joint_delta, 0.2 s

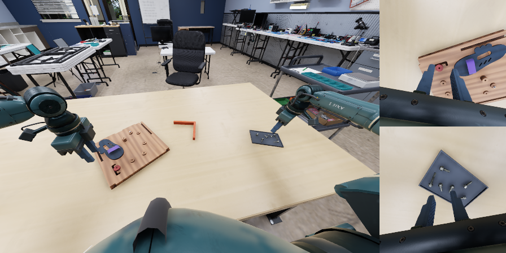R joints 73 74 -79 72 -88 75 152, 477 -538 66, 14 7 -99, -43 90 0, 30. L joints 100 57 -102 108 94 -85 140, 442 261 132, 0 0 -100, 100 -1 0, 32. Torso joints 323. Base. Head -12 42. Camera 111 -18 498, 73 -16 -67, -21 -98 0

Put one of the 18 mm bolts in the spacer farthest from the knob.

R486496497483503483496500 B500500500
